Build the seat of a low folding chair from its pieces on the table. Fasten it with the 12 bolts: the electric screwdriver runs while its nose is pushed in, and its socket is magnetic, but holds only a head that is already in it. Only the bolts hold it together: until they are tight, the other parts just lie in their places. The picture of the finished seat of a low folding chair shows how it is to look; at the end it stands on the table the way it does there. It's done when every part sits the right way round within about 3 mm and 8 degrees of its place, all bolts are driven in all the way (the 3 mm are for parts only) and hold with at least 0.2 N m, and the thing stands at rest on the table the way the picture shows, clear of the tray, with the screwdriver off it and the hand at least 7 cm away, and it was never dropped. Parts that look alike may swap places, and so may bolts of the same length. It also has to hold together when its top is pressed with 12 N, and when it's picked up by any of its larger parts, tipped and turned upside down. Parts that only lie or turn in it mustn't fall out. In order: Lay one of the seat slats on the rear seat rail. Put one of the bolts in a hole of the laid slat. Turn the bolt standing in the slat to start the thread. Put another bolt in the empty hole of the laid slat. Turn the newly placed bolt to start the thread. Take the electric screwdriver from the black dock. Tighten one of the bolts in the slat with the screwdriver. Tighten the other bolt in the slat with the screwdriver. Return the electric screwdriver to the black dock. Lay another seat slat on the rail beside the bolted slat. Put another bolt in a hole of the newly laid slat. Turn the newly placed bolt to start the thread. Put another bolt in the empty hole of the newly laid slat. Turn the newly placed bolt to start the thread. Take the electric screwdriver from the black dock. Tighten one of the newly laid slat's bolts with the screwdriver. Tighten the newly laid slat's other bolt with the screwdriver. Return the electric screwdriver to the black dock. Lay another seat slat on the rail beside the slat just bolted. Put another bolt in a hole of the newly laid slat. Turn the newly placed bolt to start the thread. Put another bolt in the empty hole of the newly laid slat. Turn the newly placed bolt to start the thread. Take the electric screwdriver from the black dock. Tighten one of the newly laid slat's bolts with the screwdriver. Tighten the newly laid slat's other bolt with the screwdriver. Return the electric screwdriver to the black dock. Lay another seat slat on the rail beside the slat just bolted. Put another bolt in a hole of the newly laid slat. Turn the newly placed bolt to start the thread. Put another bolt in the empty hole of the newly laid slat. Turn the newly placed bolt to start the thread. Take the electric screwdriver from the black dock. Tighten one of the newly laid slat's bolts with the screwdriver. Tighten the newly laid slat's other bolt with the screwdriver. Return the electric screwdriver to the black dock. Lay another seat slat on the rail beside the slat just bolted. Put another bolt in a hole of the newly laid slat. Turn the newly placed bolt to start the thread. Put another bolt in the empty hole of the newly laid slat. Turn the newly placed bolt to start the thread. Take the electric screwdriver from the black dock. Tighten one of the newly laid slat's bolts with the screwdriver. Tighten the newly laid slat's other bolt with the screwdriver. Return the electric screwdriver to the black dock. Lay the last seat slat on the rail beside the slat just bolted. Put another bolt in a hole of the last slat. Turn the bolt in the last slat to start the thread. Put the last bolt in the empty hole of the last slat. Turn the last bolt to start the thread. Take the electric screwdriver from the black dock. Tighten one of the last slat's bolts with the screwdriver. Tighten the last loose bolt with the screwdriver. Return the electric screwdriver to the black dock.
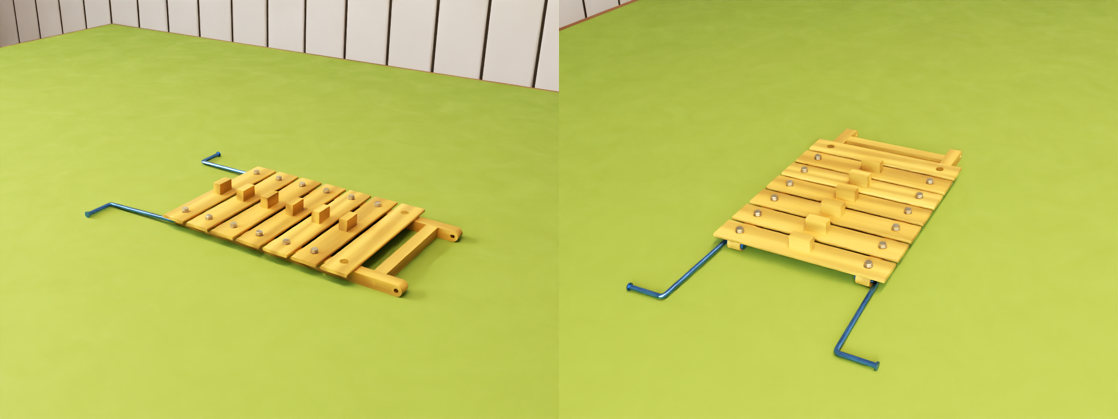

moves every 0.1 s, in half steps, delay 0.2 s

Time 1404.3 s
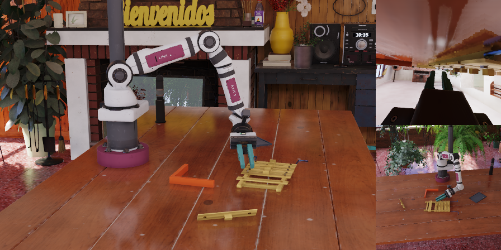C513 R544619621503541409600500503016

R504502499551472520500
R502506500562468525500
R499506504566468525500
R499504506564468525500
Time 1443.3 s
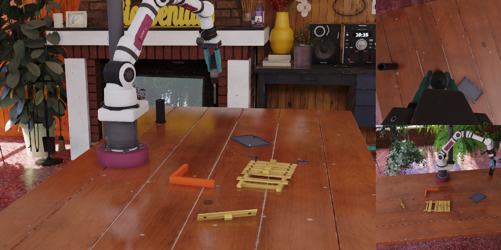C513 R530571771520594528582500443033

R557504428498522500500
R555504427500524500500
R551504427500524500500
R549504428498524500500
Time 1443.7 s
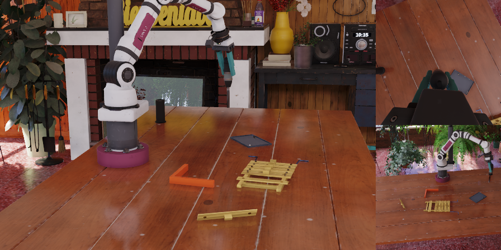C513 R541572757524594524573499432033

R545504427498524500500
R541506425498524500500
R538506422498526500500
R532506419498526500500
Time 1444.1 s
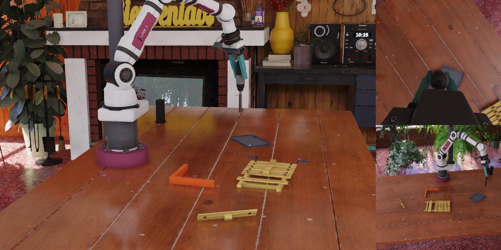C513 R552573739528594519558499419033

R529508414500526500500
R527508414500526500500
R525508413498526500500
R522506411498526500500
